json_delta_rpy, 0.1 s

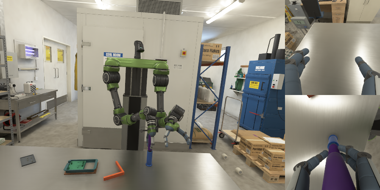R 477 125 906, 0 0 -100, -99 -17 0, 23, tips 0 -19 144, 12 22 147, -12 22 147. L 633 266 1013, 78 16 -60, 9 -99 -14, 118, tips 0 68 145, 12 -67 146, -12 -67 147. Base. Camera 1473 0 1433, -98 5 -17, 4 100 6

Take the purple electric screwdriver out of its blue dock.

{"right": {"grip": 0.20}, "left": {"grip": 0.93}}
